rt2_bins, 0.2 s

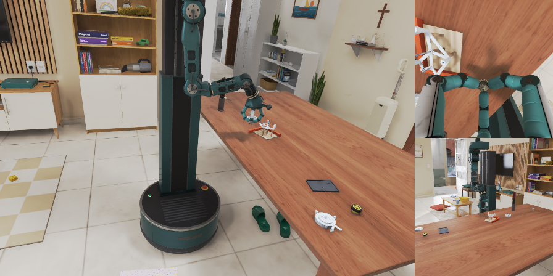R 168 332 87, 0 0 -100, -1 -100 0, 20, tips 0 -19 135, 15 9 135, -15 9 134. Base. Camera 1340 -361 627, -84 32 -44, 32 94 8

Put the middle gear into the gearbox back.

0 127 130 131 126 128 133 246 128 128 128 128 128 128 128 128 128 128 128 128
